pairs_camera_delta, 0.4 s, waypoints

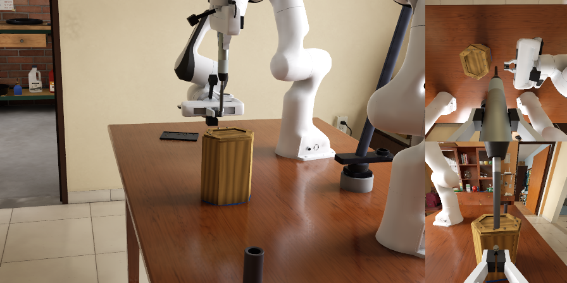R 15 -86 1675, 25 30 -92, -97 4 -25, 2. L 32 -281 1571, -4 96 28, -25 -29 93, 31. Camera 626, 3 -96 -29

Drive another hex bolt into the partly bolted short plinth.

R: position x=+0 y=+0 z=+0 rotation rx=-0.1 ry=+0.0 rz=+0.0 grip=+2 | L: position x=-4 y=-5 z=+14 rotation rx=+0.3 ry=-0.1 rz=+0.1 grip=-10
